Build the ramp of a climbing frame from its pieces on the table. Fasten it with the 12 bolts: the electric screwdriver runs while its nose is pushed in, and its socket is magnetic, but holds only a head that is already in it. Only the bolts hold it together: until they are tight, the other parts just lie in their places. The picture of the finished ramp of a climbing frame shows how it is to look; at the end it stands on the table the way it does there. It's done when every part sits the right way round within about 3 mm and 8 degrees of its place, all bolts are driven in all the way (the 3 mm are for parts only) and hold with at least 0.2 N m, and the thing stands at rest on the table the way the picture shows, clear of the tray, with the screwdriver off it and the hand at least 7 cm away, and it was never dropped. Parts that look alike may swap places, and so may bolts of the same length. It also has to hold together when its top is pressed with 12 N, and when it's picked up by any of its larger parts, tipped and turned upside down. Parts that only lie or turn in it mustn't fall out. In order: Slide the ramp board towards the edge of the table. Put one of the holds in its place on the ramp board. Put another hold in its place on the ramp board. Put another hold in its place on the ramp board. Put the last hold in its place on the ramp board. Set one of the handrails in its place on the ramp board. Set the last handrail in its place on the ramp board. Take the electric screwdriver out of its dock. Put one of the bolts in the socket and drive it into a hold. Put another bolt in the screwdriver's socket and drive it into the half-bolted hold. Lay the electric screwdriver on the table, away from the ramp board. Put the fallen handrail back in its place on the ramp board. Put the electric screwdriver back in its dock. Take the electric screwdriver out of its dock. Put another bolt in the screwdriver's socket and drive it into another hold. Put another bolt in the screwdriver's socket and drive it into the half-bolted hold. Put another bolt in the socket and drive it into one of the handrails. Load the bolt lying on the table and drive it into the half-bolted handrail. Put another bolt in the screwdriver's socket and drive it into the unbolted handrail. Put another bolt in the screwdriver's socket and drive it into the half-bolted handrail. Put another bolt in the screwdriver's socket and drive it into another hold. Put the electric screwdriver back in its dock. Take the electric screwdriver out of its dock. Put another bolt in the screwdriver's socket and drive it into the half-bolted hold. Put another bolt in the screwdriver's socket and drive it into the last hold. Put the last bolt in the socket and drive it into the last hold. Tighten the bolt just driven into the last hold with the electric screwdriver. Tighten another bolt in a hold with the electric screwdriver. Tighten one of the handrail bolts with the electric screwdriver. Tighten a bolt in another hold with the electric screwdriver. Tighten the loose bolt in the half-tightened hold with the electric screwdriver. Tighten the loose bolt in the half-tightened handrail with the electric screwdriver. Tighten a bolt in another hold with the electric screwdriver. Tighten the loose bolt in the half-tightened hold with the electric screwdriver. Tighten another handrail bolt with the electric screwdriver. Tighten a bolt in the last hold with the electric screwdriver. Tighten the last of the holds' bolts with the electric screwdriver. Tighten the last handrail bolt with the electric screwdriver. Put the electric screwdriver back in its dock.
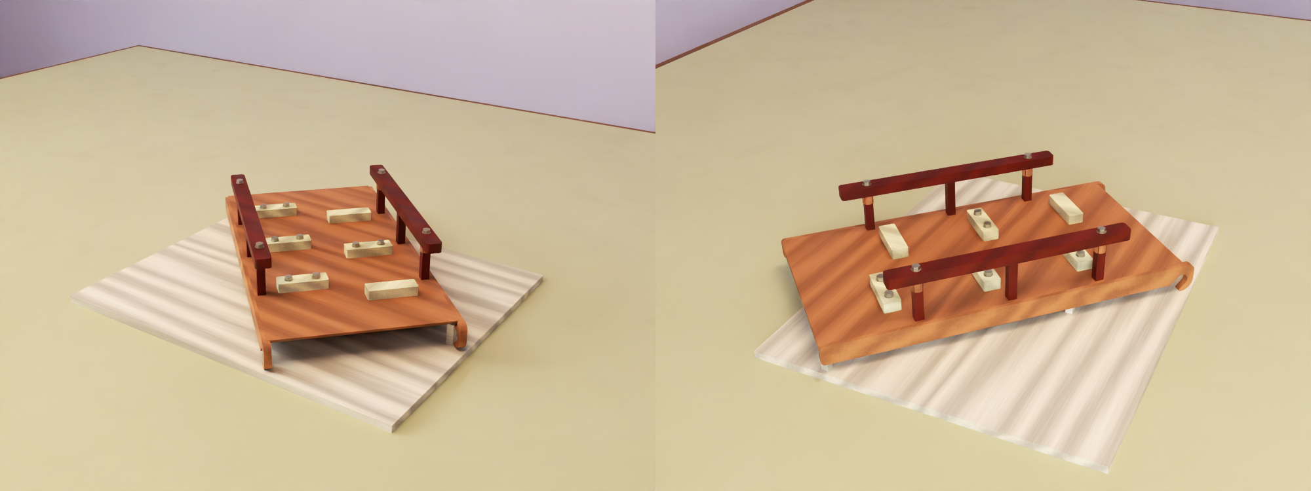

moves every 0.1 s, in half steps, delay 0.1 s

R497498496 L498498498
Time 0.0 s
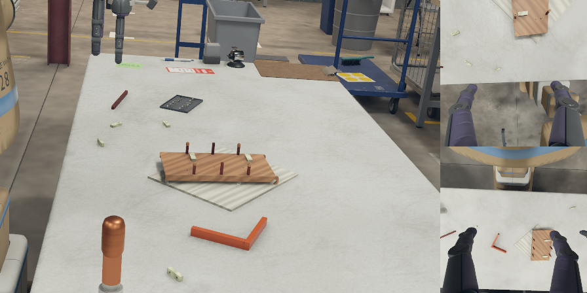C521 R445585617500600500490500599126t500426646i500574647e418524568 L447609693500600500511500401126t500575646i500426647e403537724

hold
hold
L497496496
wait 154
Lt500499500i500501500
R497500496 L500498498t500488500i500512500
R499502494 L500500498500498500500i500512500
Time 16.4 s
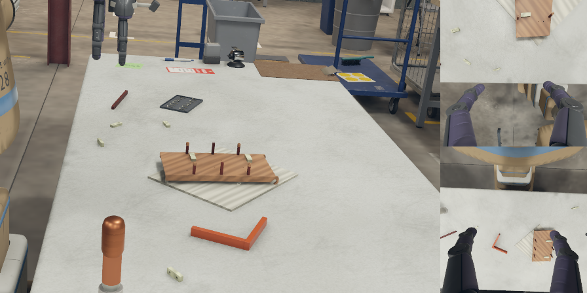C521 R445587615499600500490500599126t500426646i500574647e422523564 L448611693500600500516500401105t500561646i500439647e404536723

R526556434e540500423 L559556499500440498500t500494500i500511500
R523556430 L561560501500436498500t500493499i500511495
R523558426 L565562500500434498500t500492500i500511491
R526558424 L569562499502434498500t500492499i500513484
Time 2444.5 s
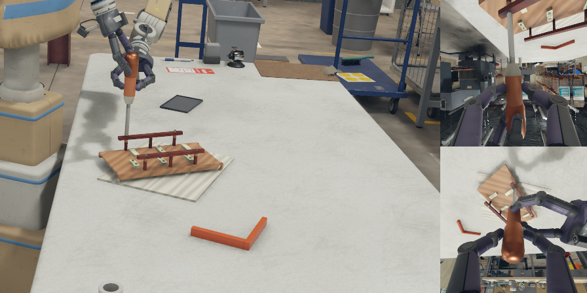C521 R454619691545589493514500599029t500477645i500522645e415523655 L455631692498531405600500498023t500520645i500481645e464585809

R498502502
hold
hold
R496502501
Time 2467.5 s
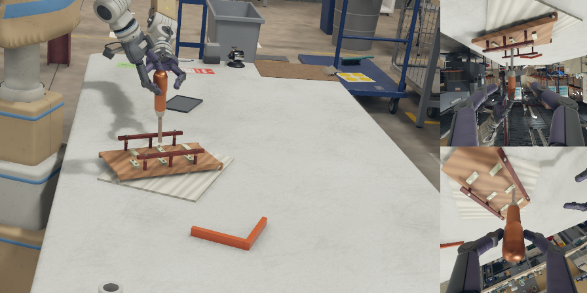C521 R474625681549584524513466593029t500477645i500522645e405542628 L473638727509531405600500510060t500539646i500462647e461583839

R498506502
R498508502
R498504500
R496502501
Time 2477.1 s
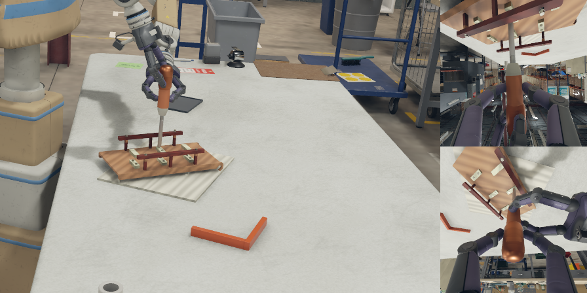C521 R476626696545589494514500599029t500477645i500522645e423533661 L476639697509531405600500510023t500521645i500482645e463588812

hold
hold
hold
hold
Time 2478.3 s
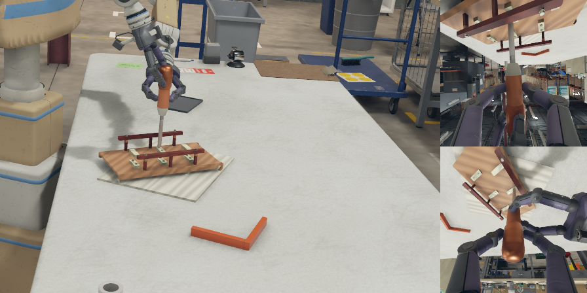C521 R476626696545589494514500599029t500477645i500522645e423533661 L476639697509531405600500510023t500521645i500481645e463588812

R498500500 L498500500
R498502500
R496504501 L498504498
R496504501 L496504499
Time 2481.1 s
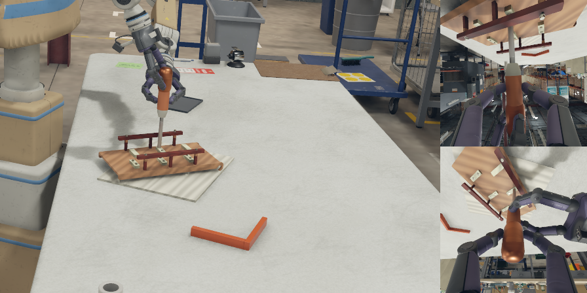C521 R476628696545589494514500599029t500476645i500522645e423534661 L476640697509531405600500510023t500520644i500481645e463589812

hold
hold
R498500498
hold
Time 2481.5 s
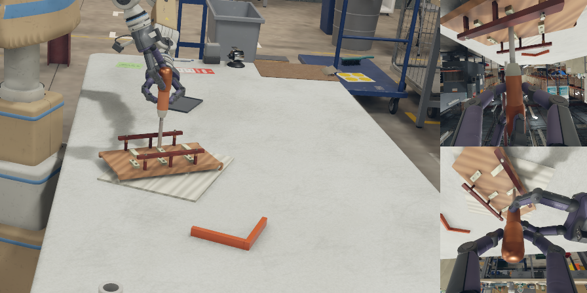C521 R476628696545589494514500599029t500477645i500522645e423534661 L476640697509531405600500510023t500521644i500481645e463589812

hold
hold
hold
hold
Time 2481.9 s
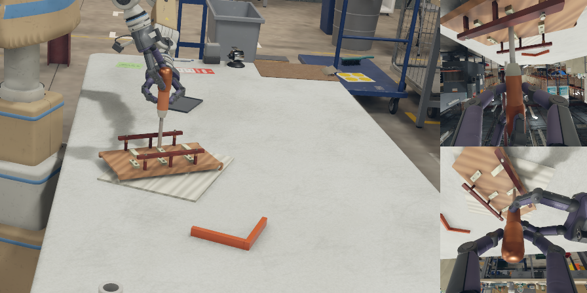C521 R476628696545589494514500599029t500477645i500522645e423534661 L476640697509531405600500510023t500521645i500481645e463589812

hold
hold
hold
hold
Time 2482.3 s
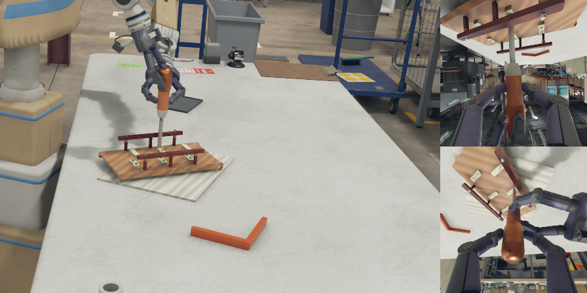C521 R476628696545589494514500599029t500477645i500522645e423534661 L476640697509531405600500510023t500521645i500481645e463589812

hold
hold
hold
hold
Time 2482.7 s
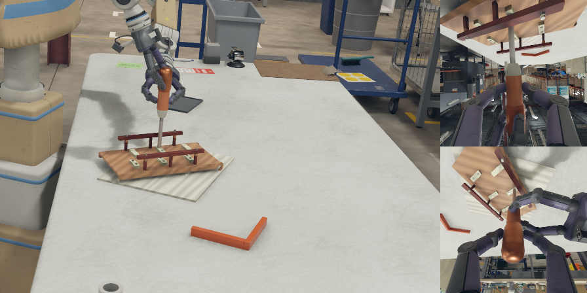C521 R476628696545589494514500599029t500477645i500522645e423534661 L476640697509531405600500510023t500521645i500481645e463589812

R498498500 L498498500
R496494501 L498494500t500479492
R496492501 L498492500
Lt500481493i500531485
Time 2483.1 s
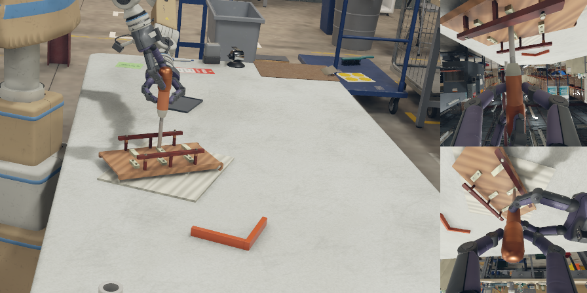C521 R476628696545589494514500599029t500477645i500522645e423534661 L476640697509531405600500510023t500521645i500481645e463589812

R498496500 Lt500491497i500515495
Lt500500499i500501500
Lt500502500i500498500
Lt500504500i500496500
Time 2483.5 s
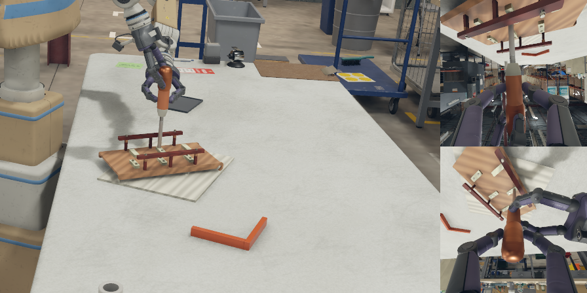C521 R476627696544589494514500599029t500476645i500522645e423534661 L476639697509531405600500510024t500522645i500480646e463588812

Lt500508500i500492500
Lt500507501i500490501
Li500493501
Lt500503501i500496501
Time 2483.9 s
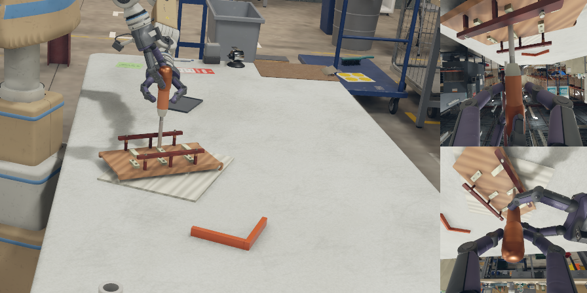C521 R475627696544589494514500599029t500477645i500522645e423534661 L476639697509531405600500510039t500529645i500473646e463588812

Lt500506500i500494500
Lt500506500
hold
Li500498500
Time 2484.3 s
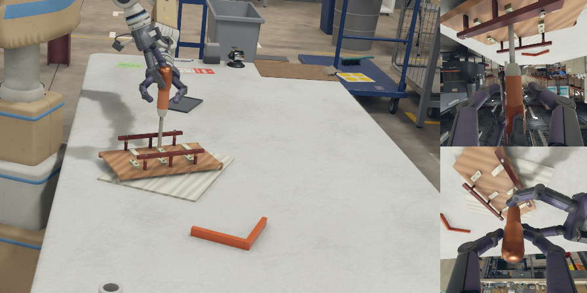C521 R475627696544589494514500599029t500477645i500522645e423534661 L476639697509531405600500510050t500534646i500467647e463588812

hold
Lt500502500i500497500
L497496505
L496498513t500502500
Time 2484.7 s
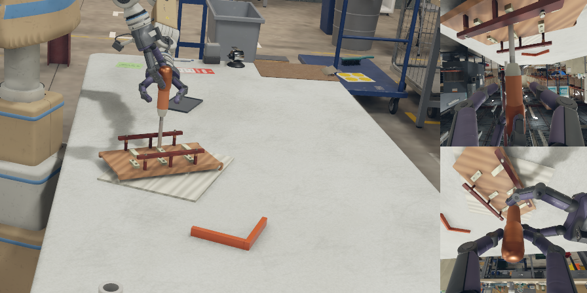C521 R475627696544589494514500599029t500477645i500522645e423534661 L476639697509531405600500510056t500537646i500464647e463588812

L496498531
L494496552e504488542
L490494565
L488494565
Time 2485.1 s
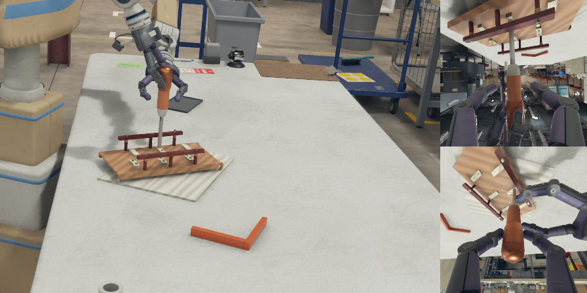C521 R475627696544589494514500599029t500477645i500522645e423534661 L476639703509531406600500510059t500538646i500462647e464587817

L490498553
L494498532
Rt500523490 L496500513
L497498505
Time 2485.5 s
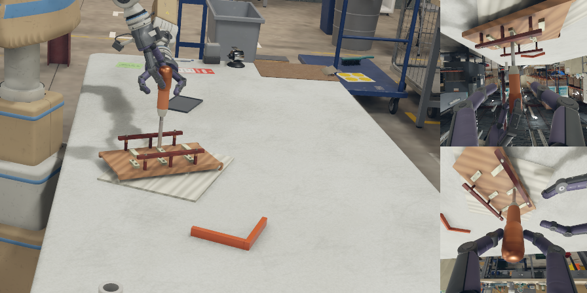C521 R475627696544589494514500599029t500477645i500522645e423534661 L474639714509531405599500510060t500538646i500462647e463586827

hold
hold
hold
hold
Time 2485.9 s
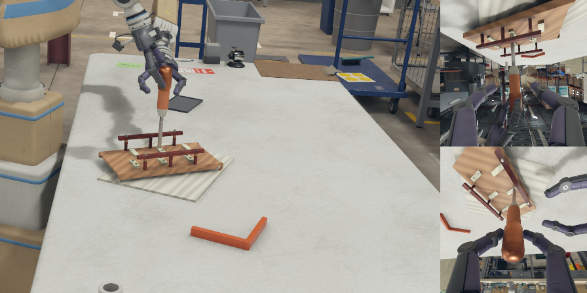C521 R476627696544589494514500599029t500477645i500522645e423534661 L474639715509531405600500510060t500538646i500462647e463586828

hold
hold
hold
L498498500
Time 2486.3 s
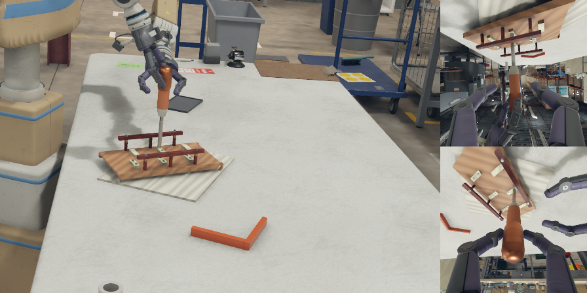C521 R476627696544589494514500599029t500477645i500522645e423534661 L474639715509531405600500510060t500538646i500462647e463586828

hold
hold
hold
hold
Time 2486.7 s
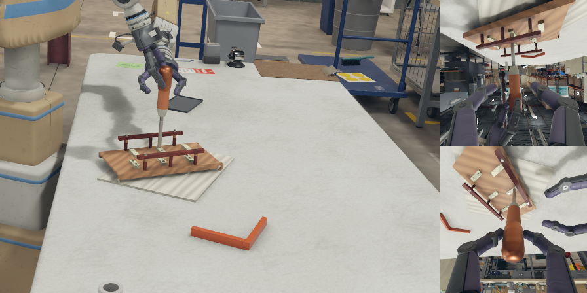C521 R476627696544589494514500599029t500477645i500522645e423534661 L474639715509531405600500510060t500538646i500462647e463586828

hold
hold
hold
hold
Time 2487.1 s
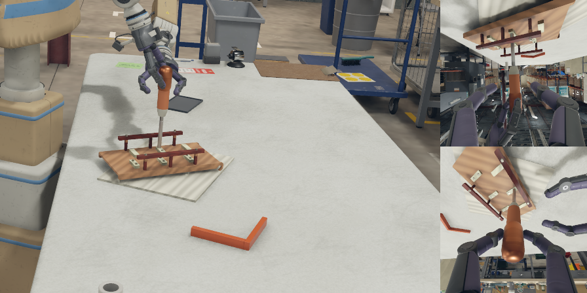C521 R476627696544589494514500599029t500477645i500522645e423534661 L474639715509531405600500510060t500538646i500462647e463586828

hold
hold
hold
hold
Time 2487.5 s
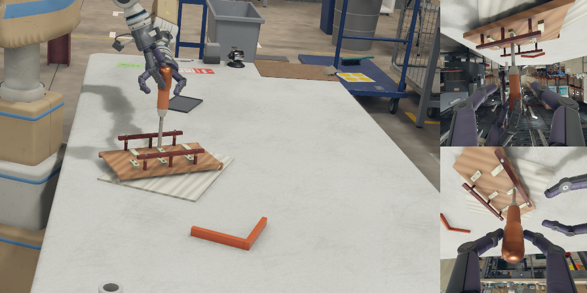C521 R476627696544589494514500599029t500477645i500522645e423534661 L474639715509531405600500510060t500538646i500462647e463586828

hold
hold
hold
hold
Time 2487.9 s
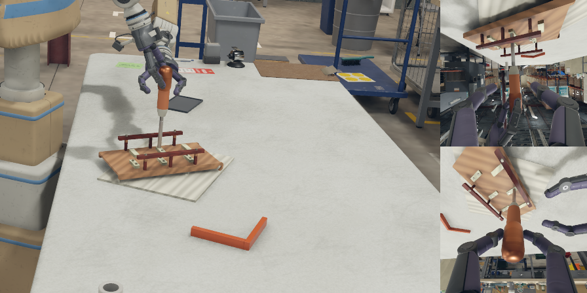C521 R476627696544589494514500599029t500477645i500522645e423534661 L474639715509531405600500510060t500538646i500462647e463586828

hold
hold
hold
hold
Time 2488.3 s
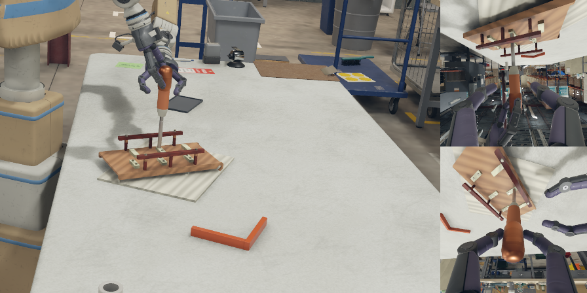C521 R476627696544589494514500599029t500477645i500522645e423534661 L474639715509531405600500510060t500538646i500462647e463586828

hold
hold
hold
R498484500
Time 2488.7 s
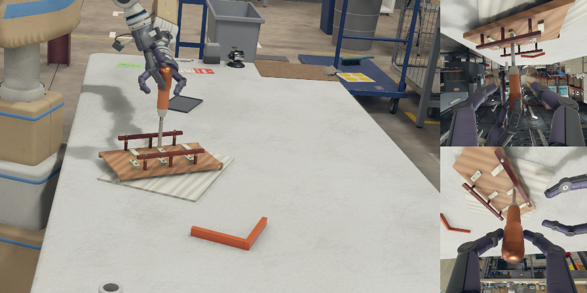C521 R475627696544589494514500599029t500477645i500522645e423534661 L474639715509531405600500510060t500538646i500462647e463586828

R498458500
R500446500e486466501
R498466498
hold
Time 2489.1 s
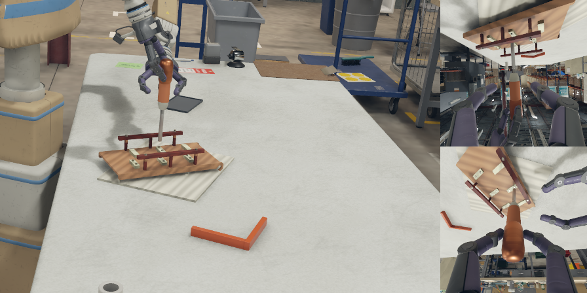C521 R476621696545589494514500599029t500477645i500522645e421530661 L474639715509531405600500510060t500538646i500462647e463586828

hold
hold
hold
hold
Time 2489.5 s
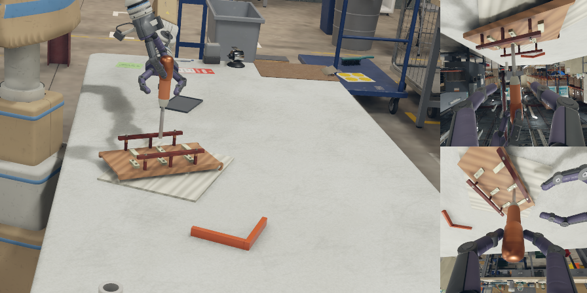C521 R476620696544589494514500599029t500477645i500522645e421529661 L474639715509531405600500510060t500538646i500462647e463586828

hold
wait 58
R497498496 L497496507
R500500488 L497496519500498500500
R506504478 L498496533500496498500
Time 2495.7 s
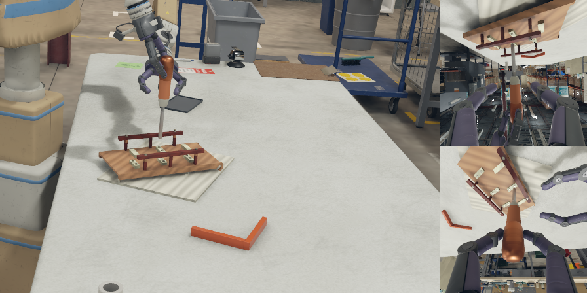C521 R476620696544589494514500599029t500477645i500522645e421529661 L474639715509531405600500510060t500538646i500462647e463586828

R510504476 L501498536500494498500
R506502480 L499498527500496500500
R502498489 L498496513
hold
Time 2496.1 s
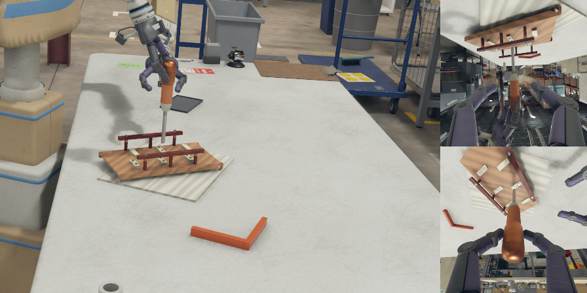C521 R478622691544589494514500599029t500477645i500522645e421531658 L475639721512531406599500513060t500538646i500462647e462585834

hold
L498498500
hold
hold
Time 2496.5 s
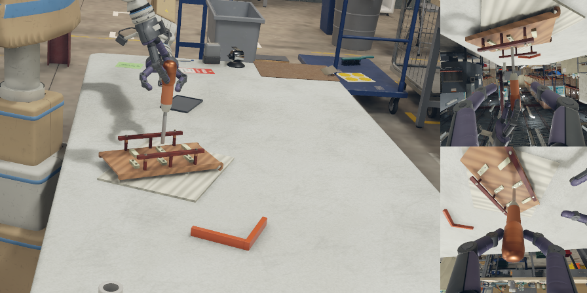C521 R478622691544589494514500599029t500477645i500522645e421531657 L475639722512531406599500513060t500538646i500462647e462585834

hold
hold
hold
hold
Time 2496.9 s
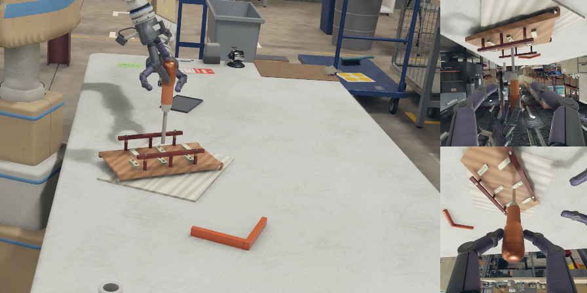C521 R478622691544589494514500599029t500477645i500522645e421531657 L475639722512531406599500513060t500538646i500462647e462585835

hold
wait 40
R495496497502500500500
R495496487510500498500
R492498471518500497500
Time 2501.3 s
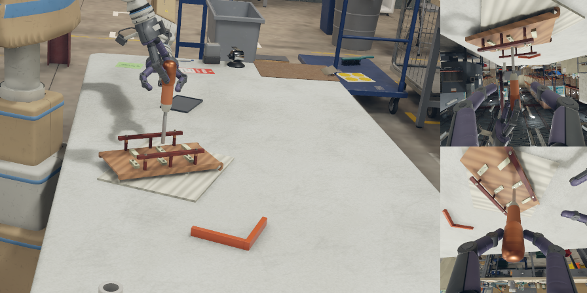C521 R478622691545589495514499599029t500477645i500522645e420531657 L475639722512531406599500513060t500538646i500462647e462585835

R490502457526500495500
R490506449530500496500
R490510447532500496500
R491512451530500496500
